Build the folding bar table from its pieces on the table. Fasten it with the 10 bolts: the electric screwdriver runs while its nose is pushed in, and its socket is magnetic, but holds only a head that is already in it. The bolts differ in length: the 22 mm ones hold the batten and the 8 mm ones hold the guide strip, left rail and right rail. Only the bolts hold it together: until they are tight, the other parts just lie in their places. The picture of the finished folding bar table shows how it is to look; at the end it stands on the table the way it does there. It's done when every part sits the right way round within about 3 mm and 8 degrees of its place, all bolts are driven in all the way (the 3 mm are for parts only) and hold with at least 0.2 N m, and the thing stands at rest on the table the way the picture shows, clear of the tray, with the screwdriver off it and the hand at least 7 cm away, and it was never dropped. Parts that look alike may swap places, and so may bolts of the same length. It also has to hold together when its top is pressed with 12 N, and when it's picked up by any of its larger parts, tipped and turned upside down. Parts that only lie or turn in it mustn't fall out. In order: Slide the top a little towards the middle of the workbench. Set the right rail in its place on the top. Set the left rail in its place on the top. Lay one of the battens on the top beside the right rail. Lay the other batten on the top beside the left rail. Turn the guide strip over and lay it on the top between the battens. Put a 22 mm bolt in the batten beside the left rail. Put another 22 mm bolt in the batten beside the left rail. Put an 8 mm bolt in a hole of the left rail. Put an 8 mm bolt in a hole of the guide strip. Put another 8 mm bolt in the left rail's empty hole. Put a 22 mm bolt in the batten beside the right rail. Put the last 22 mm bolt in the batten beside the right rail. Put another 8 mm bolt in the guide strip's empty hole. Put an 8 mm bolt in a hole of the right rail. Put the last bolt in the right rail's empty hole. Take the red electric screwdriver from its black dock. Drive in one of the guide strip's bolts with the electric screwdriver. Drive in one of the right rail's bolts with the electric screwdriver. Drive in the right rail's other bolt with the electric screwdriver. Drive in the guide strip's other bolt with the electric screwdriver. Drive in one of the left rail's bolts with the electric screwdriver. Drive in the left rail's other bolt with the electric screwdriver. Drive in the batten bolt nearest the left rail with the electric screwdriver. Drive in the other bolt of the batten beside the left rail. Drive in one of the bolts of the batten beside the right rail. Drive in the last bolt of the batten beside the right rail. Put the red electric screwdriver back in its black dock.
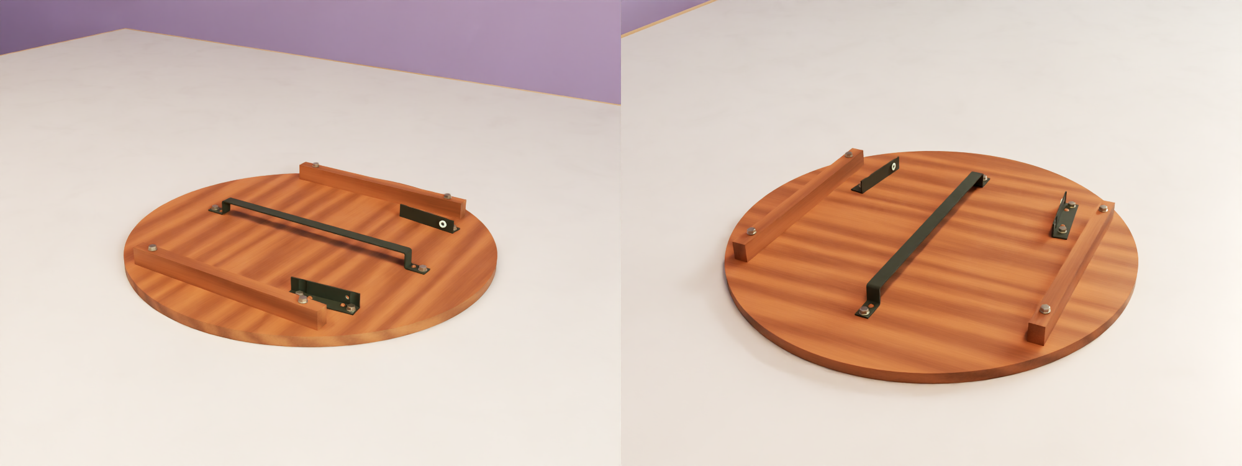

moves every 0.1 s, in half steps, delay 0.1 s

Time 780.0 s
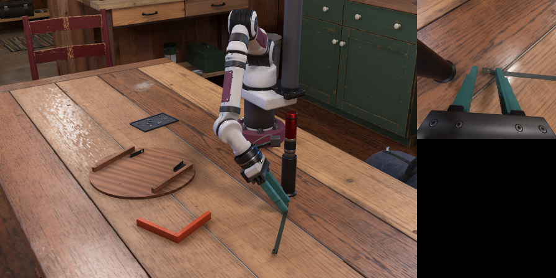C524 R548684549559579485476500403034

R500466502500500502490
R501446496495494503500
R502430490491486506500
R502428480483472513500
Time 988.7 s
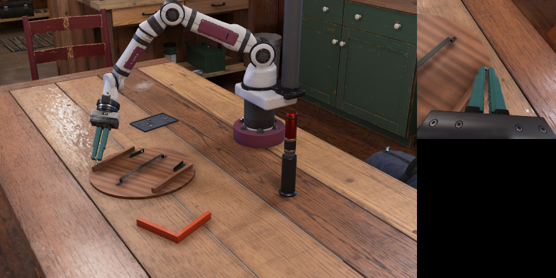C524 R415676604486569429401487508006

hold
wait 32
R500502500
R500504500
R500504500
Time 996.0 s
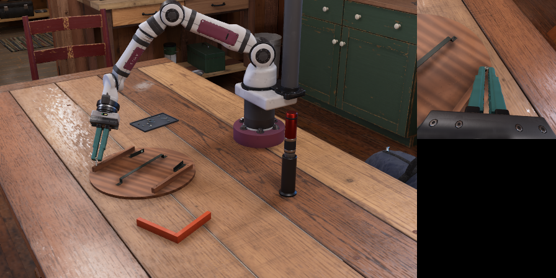C524 R415677604486569429401488508006

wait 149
R502498500
R502496500
R502496500
R502498498
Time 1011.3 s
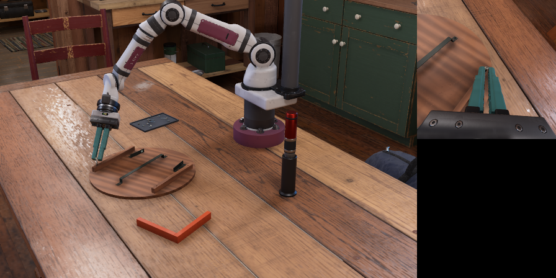C524 R415677604486569429401488508006

hold
hold
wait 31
R498500500497500495500
R498500502494500491500
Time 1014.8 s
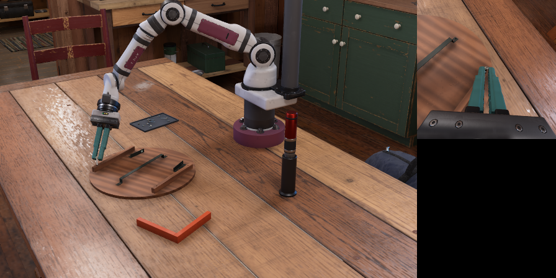C524 R416676604486569429401488508006

hold
hold
hold
hold
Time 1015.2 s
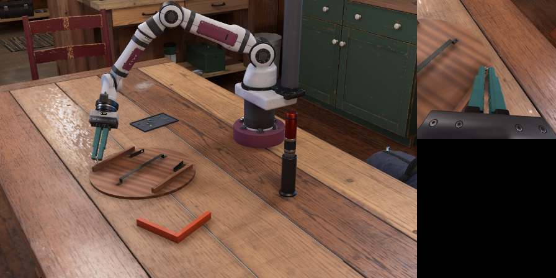C524 R415676604489568427401492508006

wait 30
R500502500
R500504500
R500504500
hold
R500502500
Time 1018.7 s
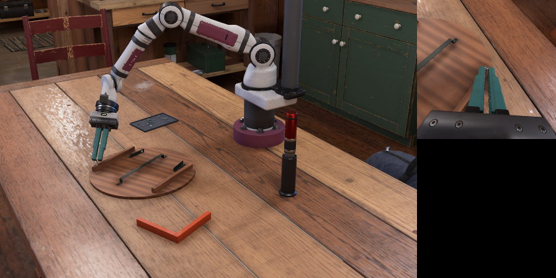C524 R415677604489568427401492508006

R500504500
hold
R500502500
R500504500
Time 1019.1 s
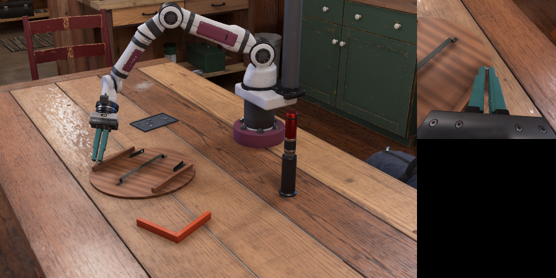C524 R415678604489568427401492508006

R500506500500500498500
R500506500498500498500
R500504500498500498500
hold
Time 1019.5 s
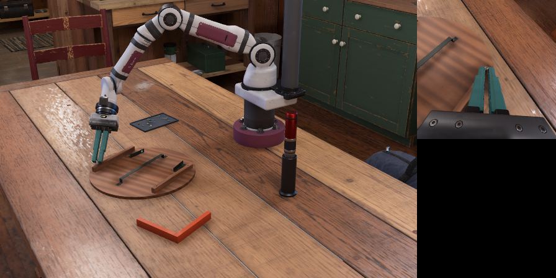C524 R415679604490568427401493508006

hold
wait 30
R500500500500500500514
R500500500500500500506
hold
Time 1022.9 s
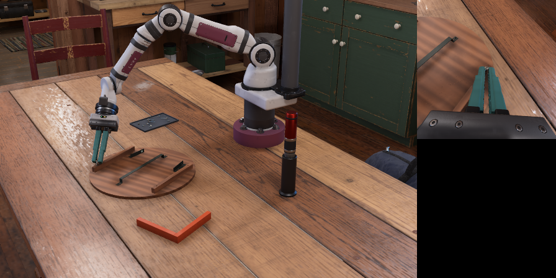C524 R415679604490568427401494508008

hold
hold
hold
hold
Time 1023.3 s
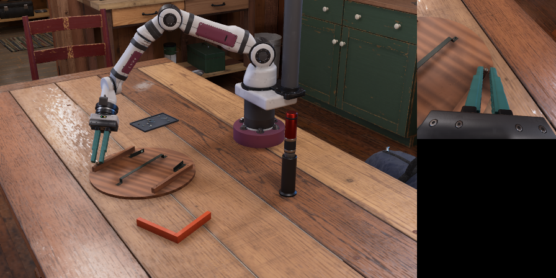C524 R415679604490568427401494508012

hold
hold
hold
hold
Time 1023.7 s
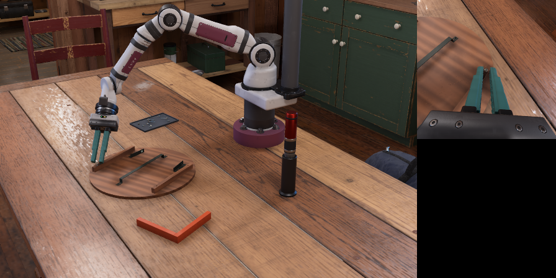C524 R415679604490568427401494508012

hold
hold
hold
hold
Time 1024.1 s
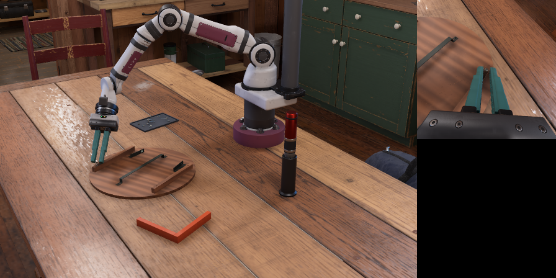C524 R415679604490568427401494508012

hold
hold
hold
hold
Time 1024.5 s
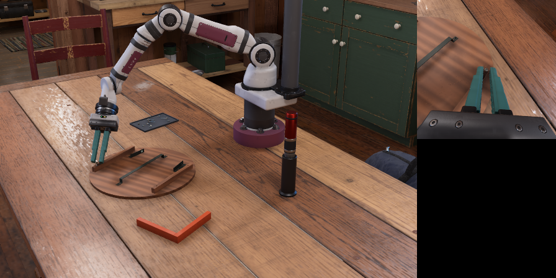C524 R415679604490568427401494508012

hold
hold
hold
hold
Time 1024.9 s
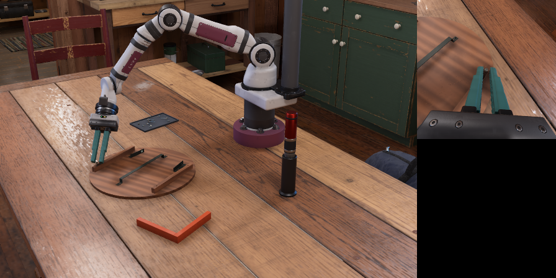C524 R415679604490568427401494508012

hold
hold
hold
hold
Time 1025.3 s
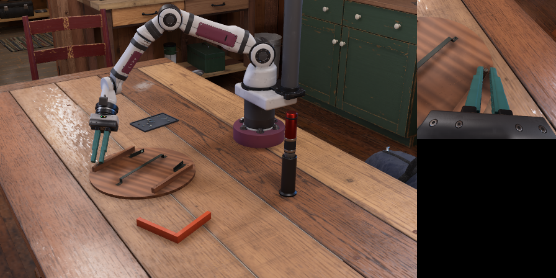C524 R415679604490568427401494508012

hold
hold
hold
hold
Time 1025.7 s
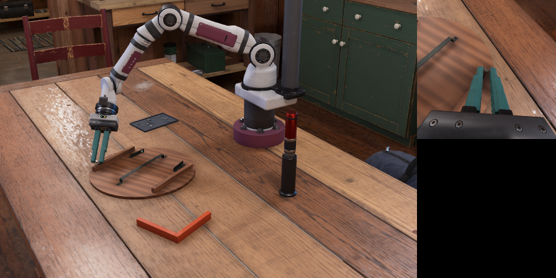C524 R415679604490568427401494508012

hold
hold
hold
hold
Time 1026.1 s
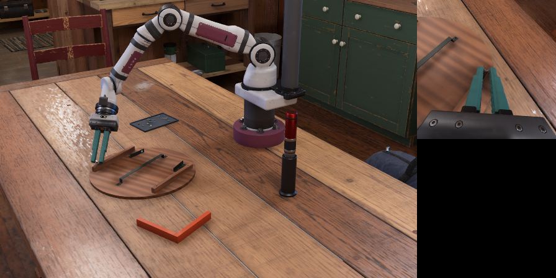C524 R415679604490568427401494508012

hold
hold
hold
hold
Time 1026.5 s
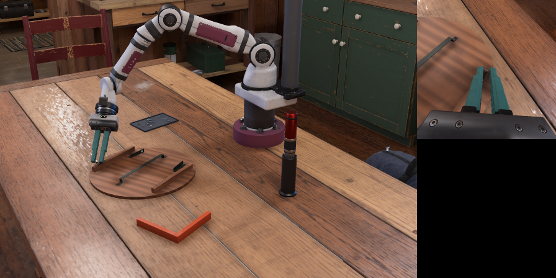C524 R415679604490568427401494508012

hold
hold
hold
hold
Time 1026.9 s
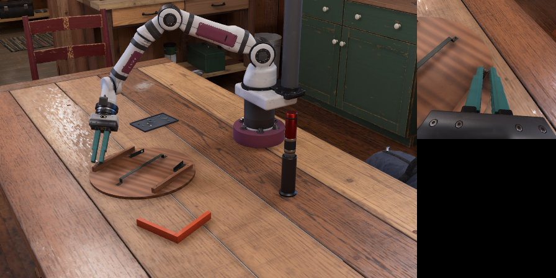C524 R415679604490568427401494508012

hold
hold
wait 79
R500492502500500500507
R500476510504498503500
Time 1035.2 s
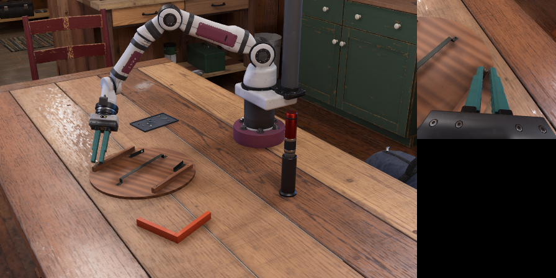C524 R415679604490568427401494508012

R499468528509494508500
R501474561517488517500
R505484586524484523500
R509492597528480525500
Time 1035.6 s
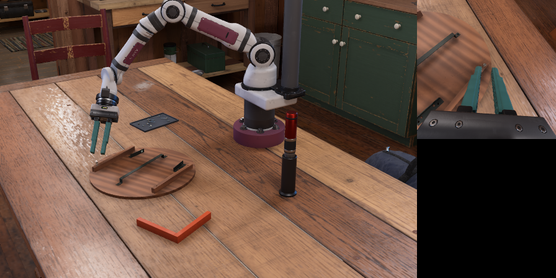C524 R415673612488572431401486503019

R512496602530478524500
R516496603533478522500
R520496601533478520500
R526500600531476518500
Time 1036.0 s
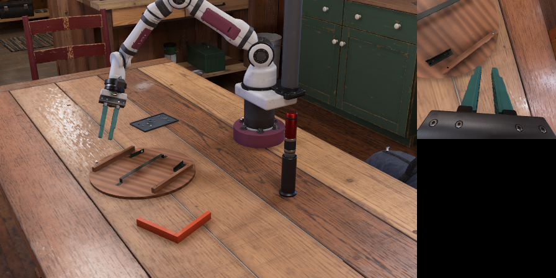C524 R418672633482582446407469483019

R531504599532474516500
R533506599532472514500
R537506598532472512500
R544506595533470510500
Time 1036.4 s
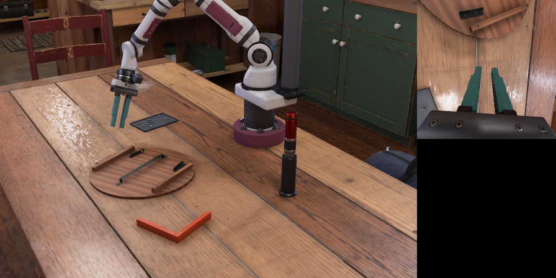C524 R424672655479590462417463458019

R549506590533470508500
R551506589533468506500
R555506587532466504500
R560508586532464502500
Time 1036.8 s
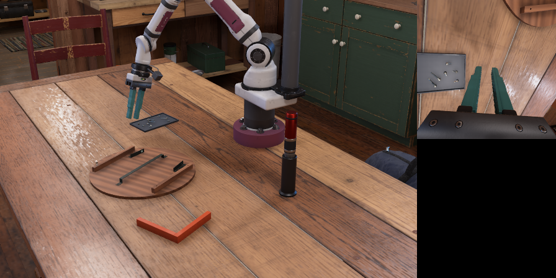C524 R434673675478595479433470433019

R564510583531462499500
R567510577531460497500
R569514569529460495500
R565524557523464494500
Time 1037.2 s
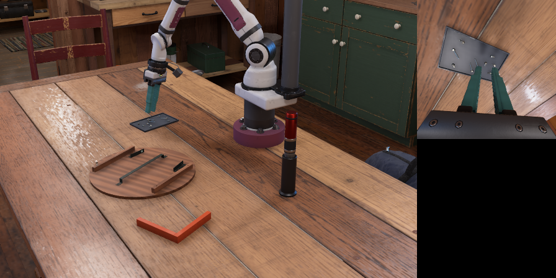C524 R448674694480598494456486411019

R553532542517470495500
R532536524511482496500
R513534508
R504518503
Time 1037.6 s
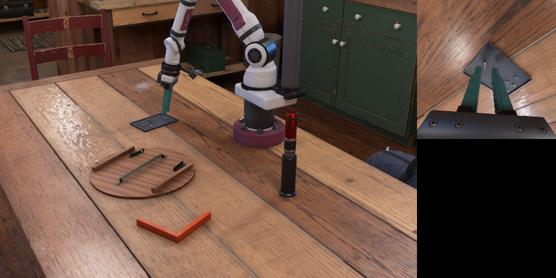C524 R459681703483599503476498403019

R502504500502500498500
R502500500
hold
hold
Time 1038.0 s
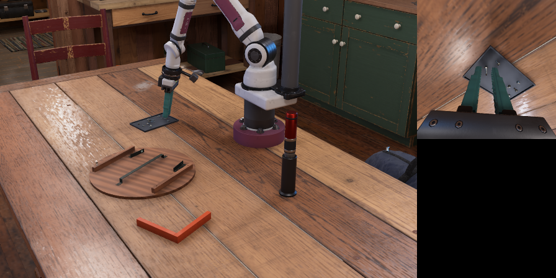C524 R459683703484599504476500403019

hold
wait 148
R500500500500500500494
R500504502500494500500
R500506502500488500500
